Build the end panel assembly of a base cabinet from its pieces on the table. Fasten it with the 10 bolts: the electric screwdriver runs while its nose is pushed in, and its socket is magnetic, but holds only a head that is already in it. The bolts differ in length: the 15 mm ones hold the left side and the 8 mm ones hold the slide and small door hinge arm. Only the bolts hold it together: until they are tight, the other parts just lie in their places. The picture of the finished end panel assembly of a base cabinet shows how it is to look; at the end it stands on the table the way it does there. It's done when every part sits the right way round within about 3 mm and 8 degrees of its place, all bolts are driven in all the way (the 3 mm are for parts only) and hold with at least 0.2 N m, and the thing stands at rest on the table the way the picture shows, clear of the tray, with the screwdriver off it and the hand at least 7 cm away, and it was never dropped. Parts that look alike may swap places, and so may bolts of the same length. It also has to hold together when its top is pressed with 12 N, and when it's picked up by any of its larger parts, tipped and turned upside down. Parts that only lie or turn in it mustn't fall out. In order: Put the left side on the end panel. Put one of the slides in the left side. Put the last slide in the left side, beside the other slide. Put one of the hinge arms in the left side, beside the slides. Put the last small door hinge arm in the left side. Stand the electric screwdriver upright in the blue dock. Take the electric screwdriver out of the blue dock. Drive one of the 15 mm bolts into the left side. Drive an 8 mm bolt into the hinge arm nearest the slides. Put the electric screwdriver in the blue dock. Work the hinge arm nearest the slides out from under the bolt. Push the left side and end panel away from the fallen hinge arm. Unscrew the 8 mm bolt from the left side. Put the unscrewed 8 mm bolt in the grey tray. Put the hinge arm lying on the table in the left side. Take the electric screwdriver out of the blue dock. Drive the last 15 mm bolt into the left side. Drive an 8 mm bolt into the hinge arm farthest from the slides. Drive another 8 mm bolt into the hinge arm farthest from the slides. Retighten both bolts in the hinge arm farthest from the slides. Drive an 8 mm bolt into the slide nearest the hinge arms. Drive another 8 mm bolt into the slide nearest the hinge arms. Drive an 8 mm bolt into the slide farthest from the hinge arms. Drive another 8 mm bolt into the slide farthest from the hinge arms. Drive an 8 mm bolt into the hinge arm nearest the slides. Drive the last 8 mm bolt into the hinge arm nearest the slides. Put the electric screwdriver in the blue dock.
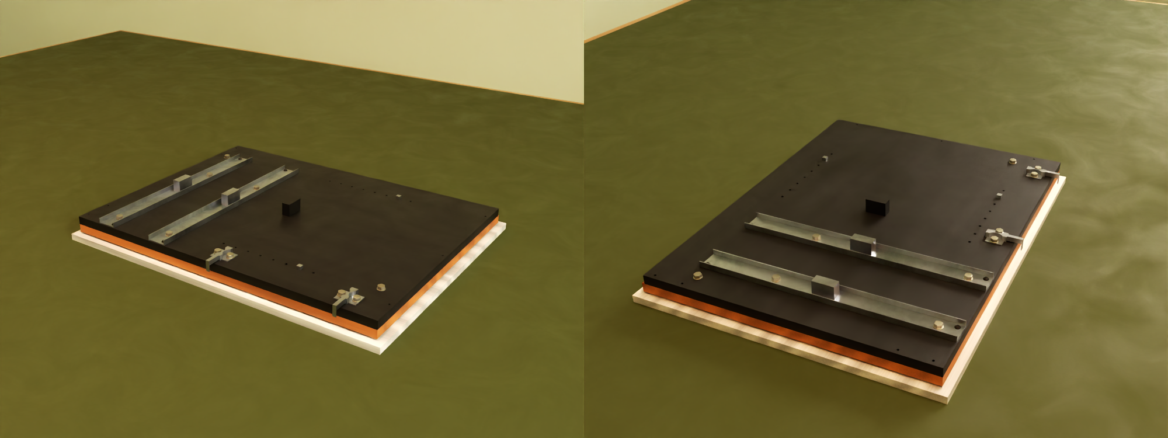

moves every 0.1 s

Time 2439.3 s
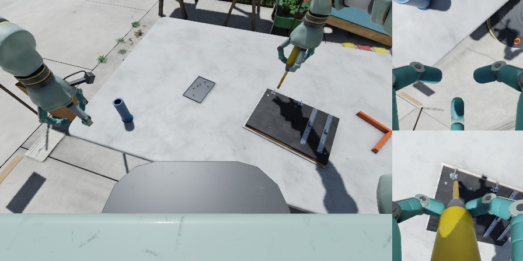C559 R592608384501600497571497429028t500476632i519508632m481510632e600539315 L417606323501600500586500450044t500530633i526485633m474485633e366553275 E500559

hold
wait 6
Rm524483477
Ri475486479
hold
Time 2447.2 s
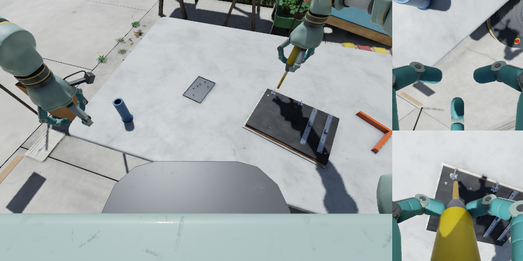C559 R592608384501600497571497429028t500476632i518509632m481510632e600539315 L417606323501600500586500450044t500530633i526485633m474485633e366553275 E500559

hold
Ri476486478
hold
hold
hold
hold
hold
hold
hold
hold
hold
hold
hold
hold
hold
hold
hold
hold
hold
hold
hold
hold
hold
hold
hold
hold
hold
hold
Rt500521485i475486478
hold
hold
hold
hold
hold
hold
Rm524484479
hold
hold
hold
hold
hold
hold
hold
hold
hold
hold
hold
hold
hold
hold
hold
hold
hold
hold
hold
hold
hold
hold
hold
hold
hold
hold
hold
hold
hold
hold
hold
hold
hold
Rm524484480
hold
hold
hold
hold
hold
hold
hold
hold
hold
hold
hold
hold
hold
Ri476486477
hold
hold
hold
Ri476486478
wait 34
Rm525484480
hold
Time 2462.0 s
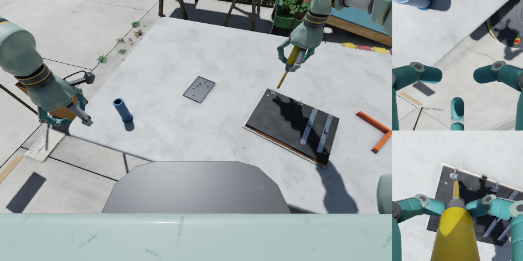C559 R592608384501600497571497429028t500476632i518509632m481510632e600539315 L417606323501600500586500450044t500530633i526485633m474485633e366553275 E500559

hold
hold
hold
hold
hold
Rt500522484
hold
hold
hold
hold
hold
hold
hold
hold
hold
hold
hold
hold
hold
hold
hold
hold
hold
hold
Rm525484478
Ri477486479
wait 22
Ri477487480
hold
hold
hold
hold
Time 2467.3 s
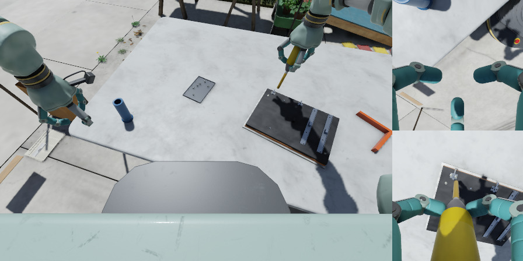C559 R592608384501600497571497429028t500476632i518509632m481510632e600539315 L417606323501600500586500450044t500530633i526485633m474485633e366553275 E500559

hold
hold
Rm526483478
hold
hold
hold
hold
hold
hold
hold
hold
hold
hold
hold
hold
hold
hold
hold
hold
hold
hold
Rm526483477
hold
hold
hold
hold
hold
hold
hold
hold
hold
hold
hold
hold
hold
hold
hold
hold
hold
hold
hold
hold
hold
hold
hold
hold
hold
hold
hold
hold
hold
hold
hold
hold
hold
hold
hold
hold
hold
hold
hold
hold
hold
hold
hold
Ri477487481
hold
hold
hold
hold
hold
hold
hold
hold
hold
hold
hold
hold
hold
hold
hold
hold
hold
hold
hold
hold
hold
Rm526483476
hold
hold
hold
hold
hold
hold
hold
hold
hold
hold
hold
hold
hold
hold
Ri478487481
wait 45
Ri478488481
hold
hold
hold
hold
hold
hold
hold
hold
hold
hold
hold
hold
hold
Rm527483476
hold
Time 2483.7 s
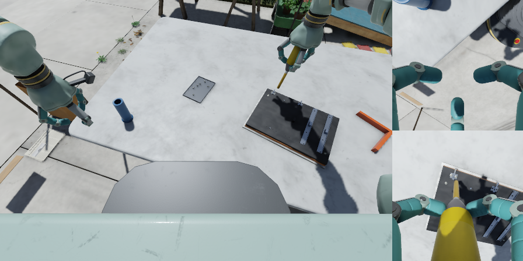C559 R592608384501600497571497429028t500476631i518510632m481510632e600539315 L417606323501600500586500450044t500530633i526485633m474485633e366553275 E500559

hold
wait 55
B500500499
Rm526482476 B500499489
B501498471
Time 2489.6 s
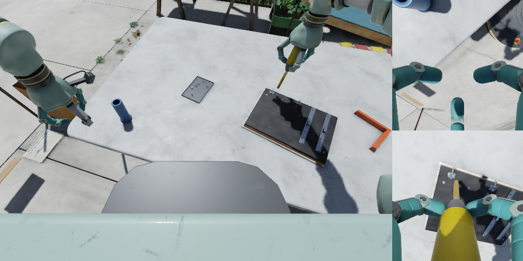C559 R594608383501600497570497429028t500476631i518510632m481510632e600539315 L418607324501600500586499449044t500530633i526485633m474485633e366553275 E500559

B501497455
B501496447
B501496451
B501497464
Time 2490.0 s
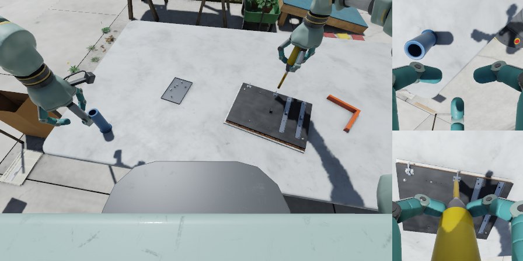C559 R592610384501600497570498429028t500476631i518510632m481510632e597540316 L416607324500600500586500449044t500530633i526485633m474485633e363554274 E500559

B501499482
B501499484
B501498471
B502497454
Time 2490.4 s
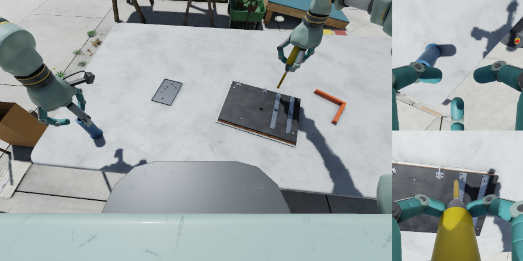C559 R592609384501600497570497429028t500476631i518510632m481510632e598540316 L416608325501600500586499449044t500530633i526485633m474485633e364554274 E500559

B502497447
B502497451
B501497465
B501499482
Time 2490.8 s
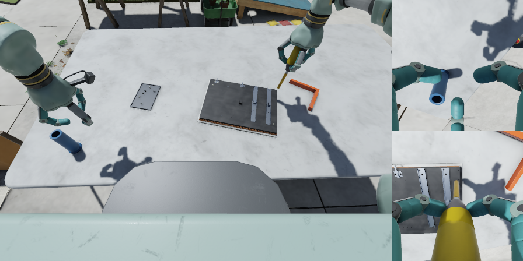C559 R588611380501600497571498429028t500476631i518510632m481510632e595541311 L413608319500600500586500450044t500530633i526485633m474485633e360555270 E500559

Rm526482475 B501499484
B501499471
B502498454
B503497447
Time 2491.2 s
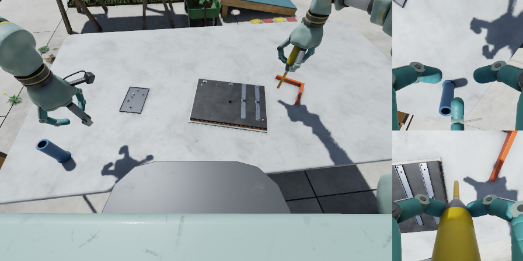C559 R591610379501600497570497428028t500476631i518510632m481510632e596541312 L415609321501600500586499448044t500530633i526485633m474485633e363555270 E500559

B503497451
B502497466
hold
hold
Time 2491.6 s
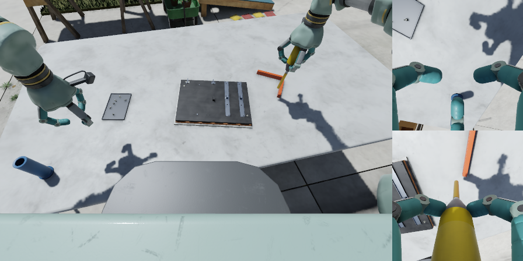C559 R591605384501600497571498430028t500476631i518510632m481509632e598535315 L416603323500600500587500450044t500530633i526485633m474485633e364550274 E500559

hold
hold
Rm527483476
hold
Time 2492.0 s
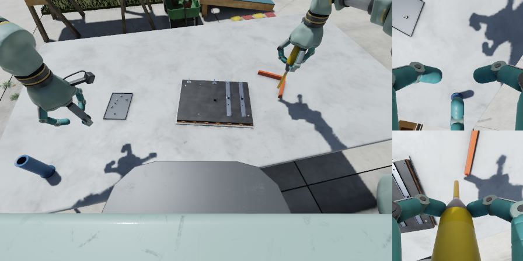C559 R589605385501600497571497430028t500476631i518510632m481509632e597536316 L414604323501600500587500450044t500530633i526485633m474485633e363551275 E500559

hold
hold
Ri478486482
hold
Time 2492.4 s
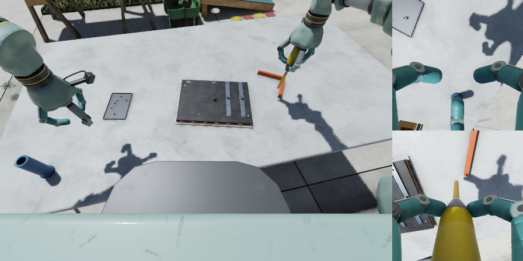C559 R589606385501600497571497430028t500476631i518510632m481509632e597536316 L414604323501600500587500450044t500530633i526485633m474485633e363551274 E500559

hold
Rt499521485
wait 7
Ri478486481
Rm527484476
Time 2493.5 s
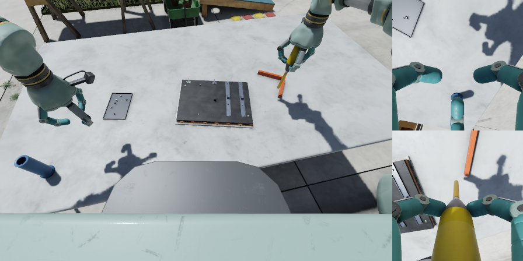C559 R589606385501600497571497430028t500476631i518510632m481509632e597536316 L414604323501600500587500450044t500530633i526485633m474485633e363551274 E500559

hold
hold
hold
hold
hold
hold
hold
hold
hold
Rm526483476
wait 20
L500499501500499500500
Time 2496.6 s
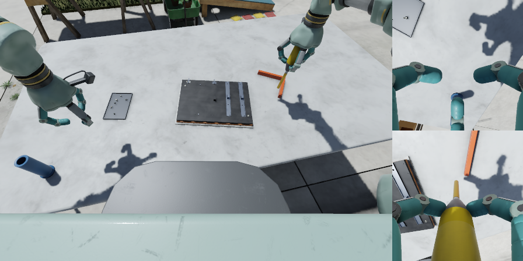C559 R589606385501600497571497430028t500476631i519509632m481510632e597536316 L414604323501600500587500450044t500530633i526485633m474485633e363551274 E500559

L500501504500495500500
L500505512500490500500
L500509522500482500500
L500515535500473500500
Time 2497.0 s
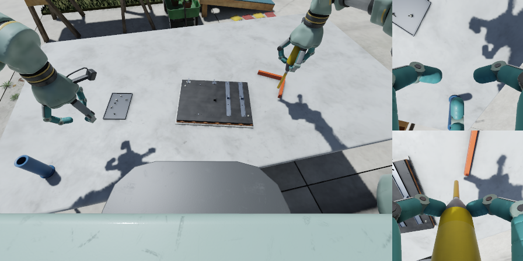C559 R589606385501600497571497430028t500476631i519509632m481510632e597536316 L414605327501600500592499460044t500530633i526485633m474485633e364551277 E500559

L500520547500464500500
L499525557501456500500
L498529562501451501500
L497531565501449501500
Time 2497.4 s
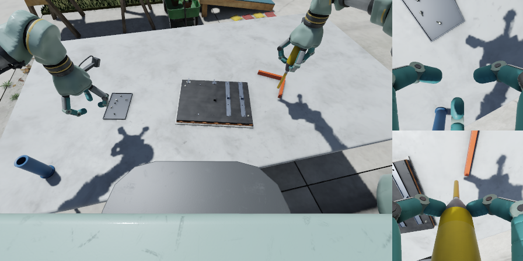C559 R591605385501600497571497430028t500476631i519509632m481510632e599535316 L415612344500600500600500504044t500530633i526485633m474485633e372555286 E500559

L497531567501448501500
L497531567501448500500
L497532564501450500500
L498534558501454500500
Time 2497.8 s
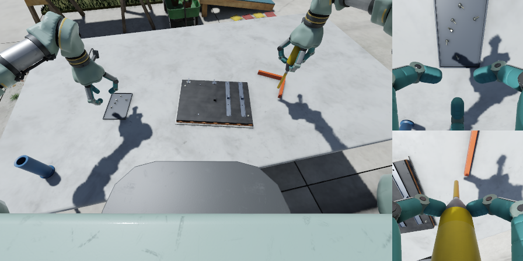C559 R591605385501600497571497430028t500476631i519509632m481510632e599535315 L415622364500600500584500554044t500530633i526485633m474485633e383562299 E500559

L498537550501461501500
L499538539501469501500
L500537525501479501500
L500532514501487501500
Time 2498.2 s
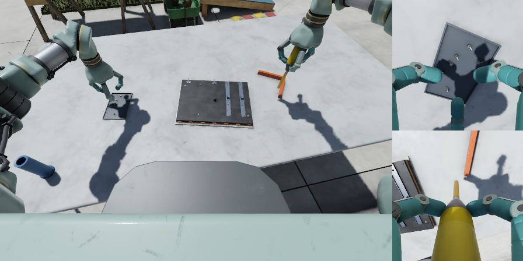C559 R591605384501600497571497430028t500476631i519509632m481510632e599535315 L414633376500600499564500577044t500530633i526485633m474485633e395568307 E500559

L500525505
L500516501
hold
hold
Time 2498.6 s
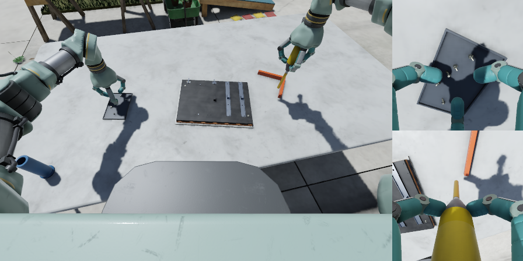C559 R591605384501600497571497430028t500476631i519509632m481510632e599535315 L414640377499600500559500581044t500530633i526485633m474485633e398572309 E500559

hold
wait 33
Lt500497500i496502500m504503500
L500499498499500499500
L500500498499499499500t500493500i492505500m508505500
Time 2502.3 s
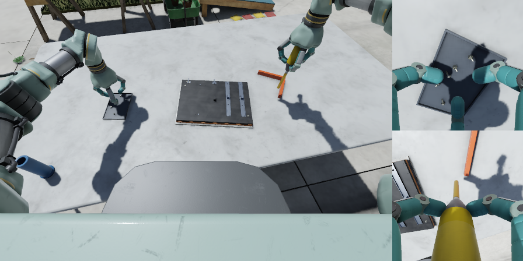C559 R591605384501600497571497430028t500476631i519509632m481510632e599535315 L414640377499600500559500580039t500528633i523487633m476487633e398572309 E500559

L500502498497498498500i496502500m504502500
L500503498496498498500t500491500i492504500m508504500
L500504498495498498500t500490500i496502500m504502500
L500505498495497498500t500491500i496502500m504502500
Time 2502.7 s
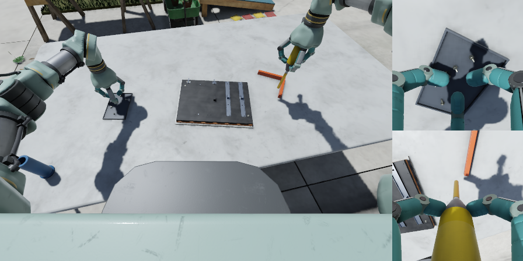C559 R591605384501600497571497430028t500476631i519509632m481510632e599535315 L414641377501600497558502581025t500521633i518490633m482490633e400572310 E500559

L501506497495497498500t500498500i496503500m504503500
L500507497496497498500t500497500i496503500m504503500
L500507497497498498500i496503500m504503500
L499507498t500494497i493504495m507504495
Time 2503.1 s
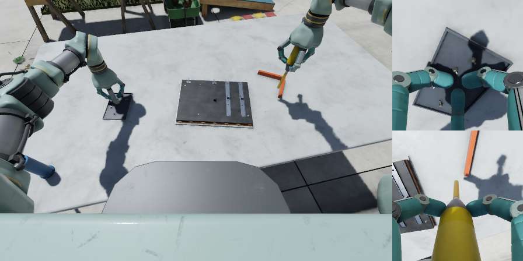C559 R591605384501600497571497430028t500476631i519509632m481510632e599535315 L414643377504600492556505583012t500514633i512493633m487493633e404573312 E500559

L499505498t500488492i485508488m515508488
L500503498t500486490i483510485m518510485
L501501498t500503503i504498504m497498504
Lt500505504
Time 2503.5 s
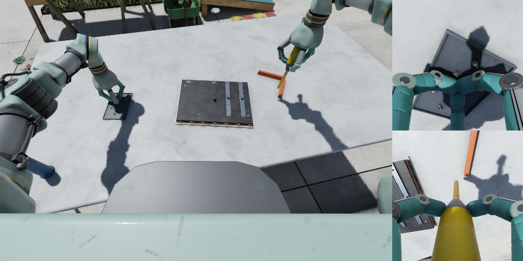C559 R591605384501600497571497430028t500476631i519509632m481510632e599535315 L414645377505599491555505583000t500507629i506496628m494497629e405574312 E500559

hold
hold
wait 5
L500499498
L500500497
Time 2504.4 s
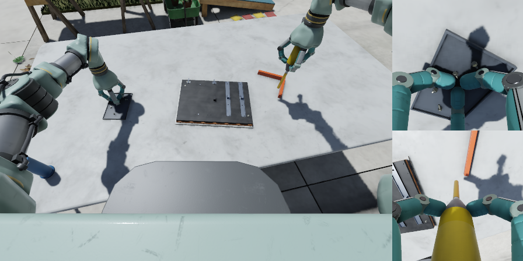C559 R591605384501600497571497430028t500476631i519509632m481510632e599535315 L414645377505599491555505583008t500512632i511494633m490494633e405574312 E500559

L500501497
L500502497
L500502497
L500502498
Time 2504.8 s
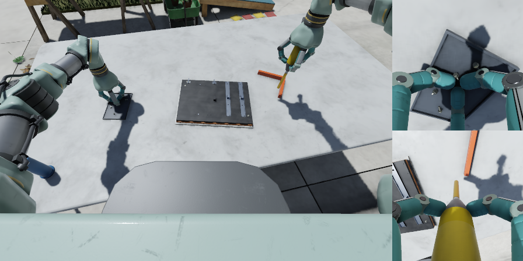C559 R591605384501600497571497430028t500476631i519509632m481510632e599535315 L414646377505599491555505583008t500512632i511494633m490494633e405574312 E500559

L500501498
L500501498
L500501498
L500501498
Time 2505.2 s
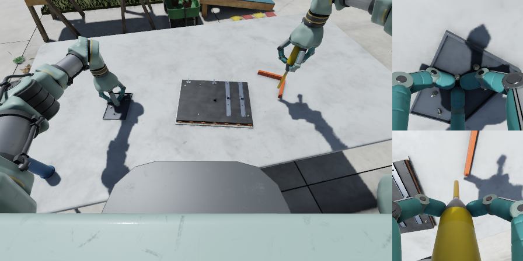C559 R591605384501600497571497430028t500476631i519509632m481510632e599535315 L414647377505599491555505583008t500512632i511494632m490494633e406575312 E500559

hold
L500498498
hold
Li500499500
hold
